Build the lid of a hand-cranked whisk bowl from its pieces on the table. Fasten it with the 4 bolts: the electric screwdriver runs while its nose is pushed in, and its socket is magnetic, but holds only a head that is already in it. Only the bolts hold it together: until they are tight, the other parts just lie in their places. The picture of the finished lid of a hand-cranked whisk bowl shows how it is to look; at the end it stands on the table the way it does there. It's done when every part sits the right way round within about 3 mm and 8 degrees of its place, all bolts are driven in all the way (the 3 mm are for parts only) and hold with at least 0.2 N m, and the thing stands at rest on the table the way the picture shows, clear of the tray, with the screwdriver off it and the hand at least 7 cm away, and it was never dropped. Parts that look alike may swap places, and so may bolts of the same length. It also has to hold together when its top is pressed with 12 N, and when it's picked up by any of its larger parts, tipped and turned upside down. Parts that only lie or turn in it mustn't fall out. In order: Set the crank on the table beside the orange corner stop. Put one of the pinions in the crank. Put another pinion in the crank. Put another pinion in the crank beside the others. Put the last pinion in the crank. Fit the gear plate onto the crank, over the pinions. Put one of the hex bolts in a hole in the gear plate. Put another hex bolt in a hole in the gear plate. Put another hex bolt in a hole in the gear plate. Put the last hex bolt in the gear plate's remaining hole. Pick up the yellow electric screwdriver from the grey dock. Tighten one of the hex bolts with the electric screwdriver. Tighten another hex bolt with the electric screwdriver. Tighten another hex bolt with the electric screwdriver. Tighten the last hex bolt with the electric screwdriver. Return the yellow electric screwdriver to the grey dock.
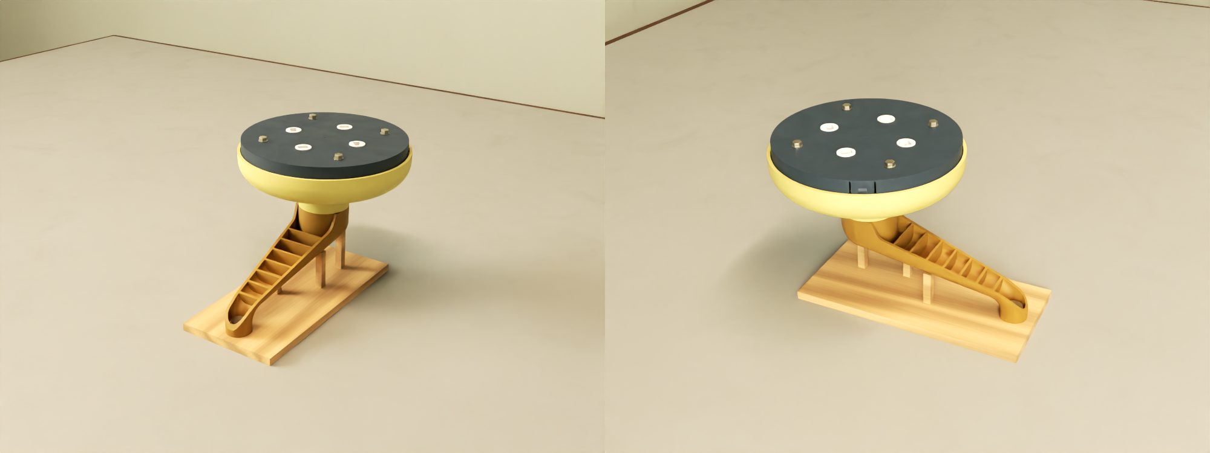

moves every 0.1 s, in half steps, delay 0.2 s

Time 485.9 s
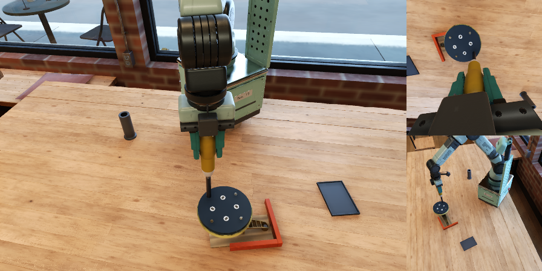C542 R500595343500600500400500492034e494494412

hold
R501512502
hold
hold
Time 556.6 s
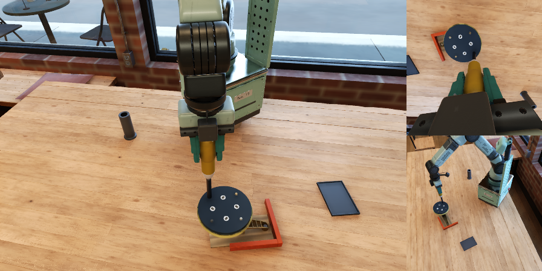C542 R500597342500600503400500493034e496496410

hold
hold
hold
hold
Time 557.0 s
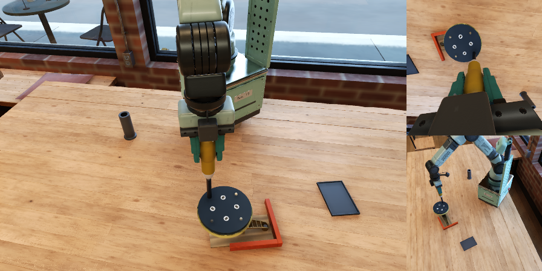C542 R500597342500600503400501492034e494496410

hold
hold
hold
hold
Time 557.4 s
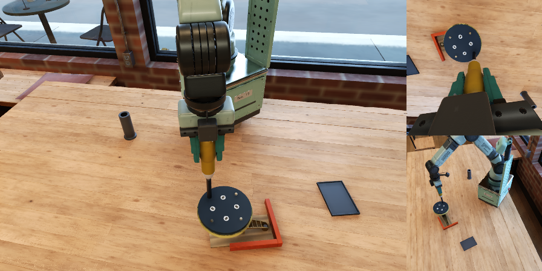C542 R500597342500600503400501493034e494496410

hold
hold
hold
hold
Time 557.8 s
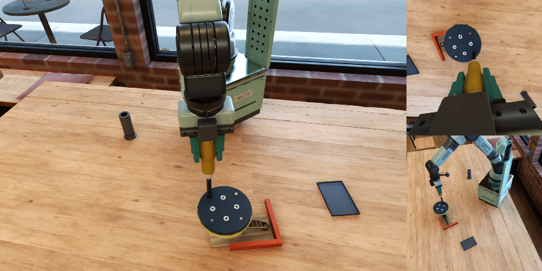C542 R500597342500600503400501493034e494496410

hold
hold
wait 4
R500506500
R500498500500500500500
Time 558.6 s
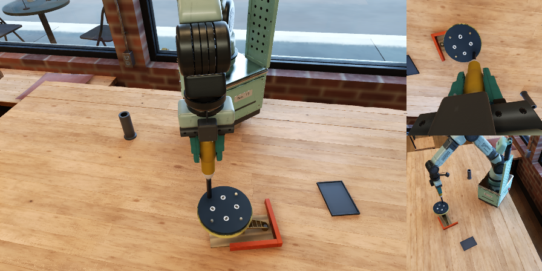C542 R500597342500600503400501493034e494496410

R504496500501500502500
R509498500501500506500
R519502503499500513500
R526502504497500519500
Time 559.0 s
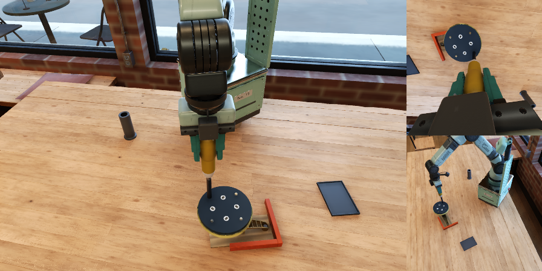C542 R500596342500600503400500493034e494496410

R530504504497500523500
R532504503499500522500
R529506502499500522500
R530508504499500522500
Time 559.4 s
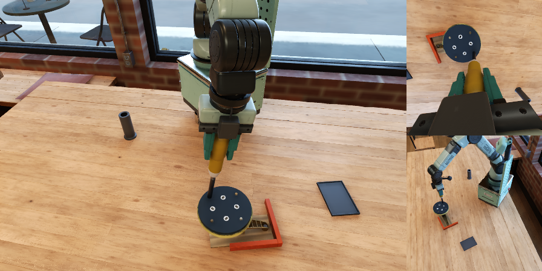C542 R505596342485599502401485493034e502495410

R530508504497500523500
R530510504497500523500
R529510502499500522500
R525510502500500520500
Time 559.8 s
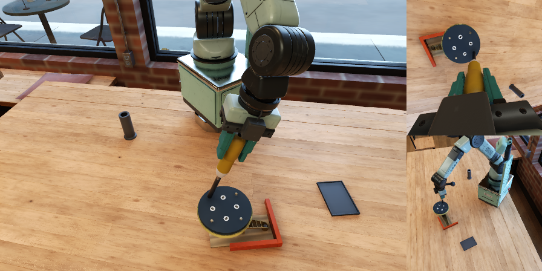C542 R512597343468595500405468493034e511496409

R518506501499500513500
R507500501
R502494499
R500490500
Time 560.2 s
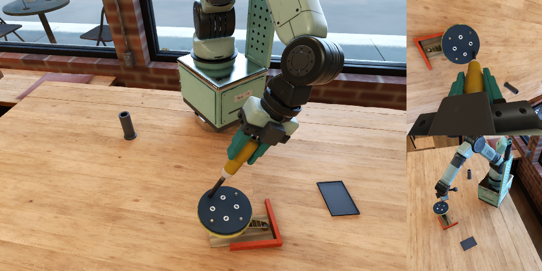C542 R516599343457590500410457493034e519499406

hold
R500494500
hold
hold
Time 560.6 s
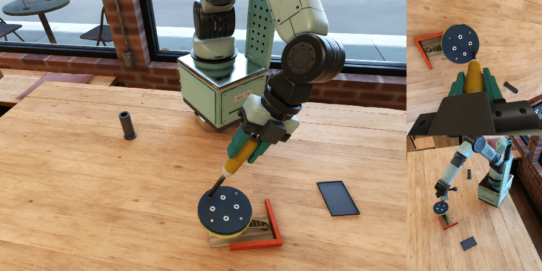C542 R516598343457590500410457493034e519499407

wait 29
R500494500
R499486498
R494476492499500494500
R487470482501500487500
